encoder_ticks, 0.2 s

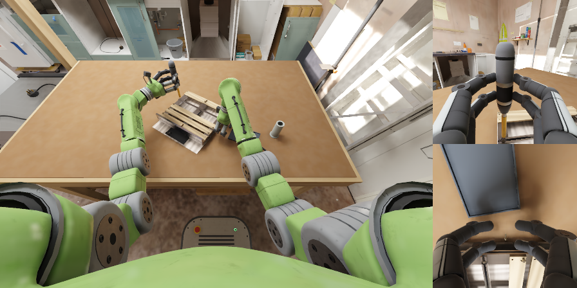R joints -17 16 51 44 56 -141 -76, 578 -42 782, 2 4 -100, -85 53 1, 32, tips 18 -24 131, 18 23 131, -18 23 131, -18 -23 131. L joints 19 23 41 30 108 -69 23, 785 214 945, 77 -64 2, -64 -77 0, 23, tips 18 19 146, 18 -20 146, -18 -20 146, -18 19 145. Torso joints 569. Base. Head 0 58. Camera 104 1 1401, 53 0 -85, 0 -100 0
1860,2225,2633,2546,2687,449,1179,32,18,-24,131,18,23,131,-18,23,131,-18,-23,131,2264,2308,2513,2391,3273,1265,2305,23,18,19,146,18,-20,146,-18,-20,146,-18,19,145,569,0,0,2048,2048,2707

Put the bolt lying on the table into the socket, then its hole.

1844,2254,2623,2509,2670,431,1205,18,18,-19,128,18,12,126,-18,12,126,-18,-12,126,2264,2308,2514,2392,3274,1264,2305,8,18,-11,130,19,24,119,-17,24,117,-17,-22,121,569,0,0,2048,2048,2707
